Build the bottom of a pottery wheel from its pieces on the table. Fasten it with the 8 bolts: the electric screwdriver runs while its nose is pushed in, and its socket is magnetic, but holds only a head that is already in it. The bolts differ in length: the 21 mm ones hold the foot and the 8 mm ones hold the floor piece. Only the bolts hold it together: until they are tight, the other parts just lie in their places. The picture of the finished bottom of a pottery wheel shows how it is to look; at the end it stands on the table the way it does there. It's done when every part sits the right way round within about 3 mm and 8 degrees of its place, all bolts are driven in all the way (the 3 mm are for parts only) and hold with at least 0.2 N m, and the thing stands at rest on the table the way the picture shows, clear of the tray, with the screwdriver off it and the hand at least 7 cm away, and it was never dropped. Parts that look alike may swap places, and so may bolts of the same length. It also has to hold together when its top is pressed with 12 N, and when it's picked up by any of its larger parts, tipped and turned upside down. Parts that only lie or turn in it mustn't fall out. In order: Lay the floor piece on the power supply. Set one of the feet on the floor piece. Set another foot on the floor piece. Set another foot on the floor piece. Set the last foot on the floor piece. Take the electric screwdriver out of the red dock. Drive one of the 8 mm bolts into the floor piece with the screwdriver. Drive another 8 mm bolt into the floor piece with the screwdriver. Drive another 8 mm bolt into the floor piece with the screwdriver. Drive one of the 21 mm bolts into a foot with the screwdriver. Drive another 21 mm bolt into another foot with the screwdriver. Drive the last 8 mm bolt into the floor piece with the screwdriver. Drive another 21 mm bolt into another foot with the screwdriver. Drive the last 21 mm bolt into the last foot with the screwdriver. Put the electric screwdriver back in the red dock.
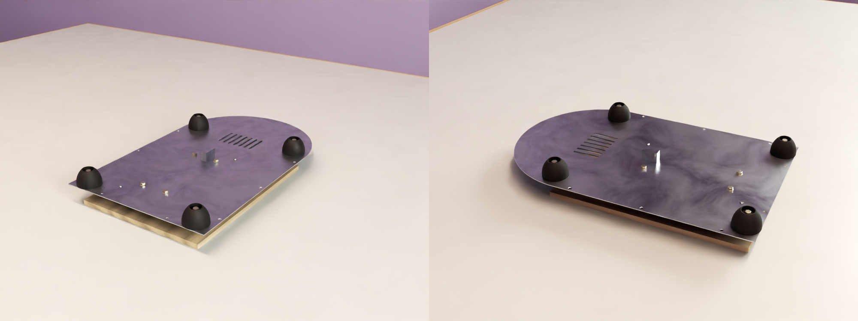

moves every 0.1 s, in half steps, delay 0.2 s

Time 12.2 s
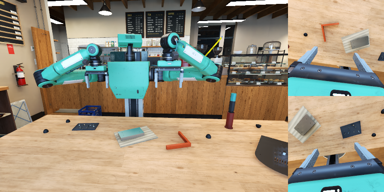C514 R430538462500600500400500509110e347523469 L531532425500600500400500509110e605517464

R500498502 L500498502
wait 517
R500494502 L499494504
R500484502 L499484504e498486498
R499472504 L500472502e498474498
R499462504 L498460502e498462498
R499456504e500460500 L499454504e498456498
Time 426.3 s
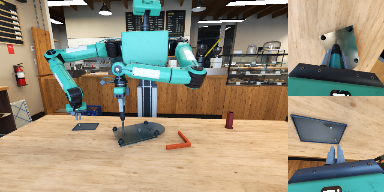C514 R390594470481588542409500460007e347492502 L471563428500600501508499600028e563518425

R490544527500504500500
R494534517 L504506503
R498522508
R502512502
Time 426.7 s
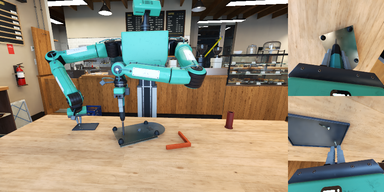C514 R388602474482588543408500462007e347495503 L471563428501600501508499600028e563518425

R504506501
R502502500 L504508503
hold
R502500500498500500493
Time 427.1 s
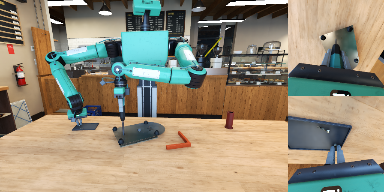C514 R388605475482588543408500462007e348496502 L471563428500600501508499600028e563518425

L502506502
hold
L502508502
hold
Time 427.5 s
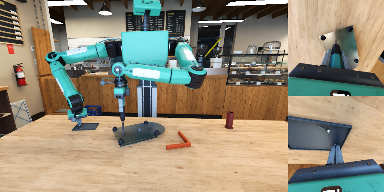C514 R388605475482589543408500462002e348496502 L471564428500600501508499600028e563518425

hold
hold
hold
hold
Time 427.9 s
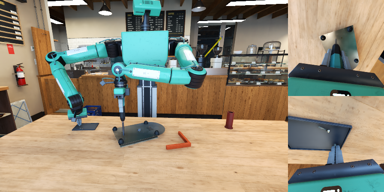C514 R388605475482589543408500462002e348496502 L471564428500600501508499600028e563518425

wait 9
R500498500
R500492500 L502504502
R502480498 L502498502
R507464497 L504492503
R514456491499512506500 L503486505
R526462483491536514500 L502478502
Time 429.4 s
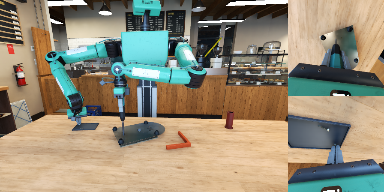C514 R388602474482589542408500462002e348495503 L471563428501600501508499600028e563518425

R538474473485558522500 L502466502
R548486467482570527500 L508460502
R555494462482574527500 L514460503500504502500
R557498463483576525500e516516460 L520468500496514509500
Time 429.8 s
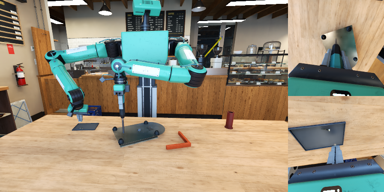C514 R393596470484590541401487491002e347494503 L471558428500600501508499600028e563516424

R557498463483576525500 L527480499492526517500
R555498462483578525500 L535490499489534522500
R553498462485578523500 L541500500487538522500
R553496462485578522500 L545504501485538523500
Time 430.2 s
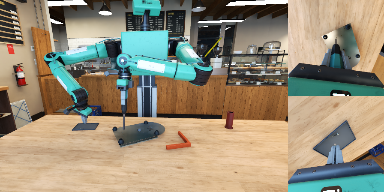C514 R405596461489592537415472544002e350497495 L475553427492600498521504598028e569514423

R555496462487578522500 L544508503483538523500
R555496460487580522500 L545508501481538523500
R554498458488578520500e522518462 L543508499480538520500
R553498460490578518500 L543508499478538520500
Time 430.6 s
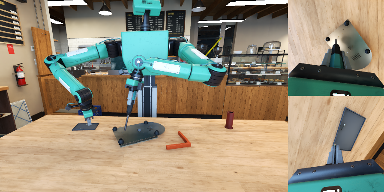C514 R416595453493594533458467585002e354502489 L484555427474596491545520587028e587516426

R553496460490580518500 L543508501476536520500
R554496464490580518500 L543506499476534520500
R556496465492582517500 L545506499474534519500
R554496464493582515500 L546504497471534521500
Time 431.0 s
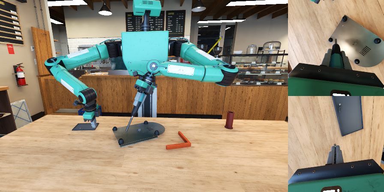C514 R428595443498596528522473594002e360507480 L493557427456588485563543565028e610517435

R552496464493580515500 L542502496472532519500
R553496462495580513500 L537502499472526515500
R554496458496582511500 L533502501475522511500
R551496459498582512500e533518470 L526504501482518511500
